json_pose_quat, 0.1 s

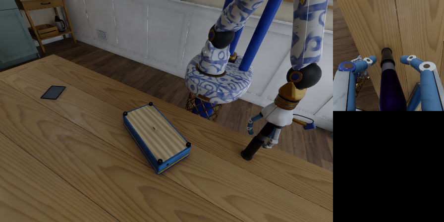R 335 307 135, 7 5 -100, 74 -68 2, 61, tips 0 -39 147, 34 19 147, -33 20 147. Base. Camera 854 129 577, -67 -30 -68, -48 87 9
{"arm": {"position": [0.335, 0.307, 0.135], "rotation": [0.010, -0.914, -0.402, -0.042], "gripper": 0.061, "thumb": [0.000, -0.039, 0.147], "index": [0.034, 0.019, 0.147], "middle": [-0.033, 0.020, 0.147]}, "base": [0.000, 0.000, 0.000]}

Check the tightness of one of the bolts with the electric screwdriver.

{"arm": {"position": [0.335, 0.307, 0.149], "gripper": 0.062, "thumb": [0.000, -0.038, 0.146], "index": [0.033, 0.019, 0.147], "middle": [-0.034, 0.020, 0.147]}}
